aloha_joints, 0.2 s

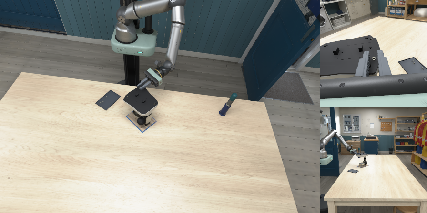R joints -77 57 -41 112 -64 52 -28, 528 167 976, 69 -70 -19, -72 -70 -1, 15. Torso joints 562. Base. Camera 1221 251 1788, -57 4 -82, -7 99 9
[-1.342, 0.998, -0.715, 1.963, -1.125, 0.900, -0.484, 0.14, 0.562, 0.000, 0.000, 0.000]

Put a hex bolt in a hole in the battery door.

[-1.329, 0.967, -0.708, 1.970, -1.122, 0.876, -0.501, 0.14, 0.562, 0.000, 0.000, 0.000]
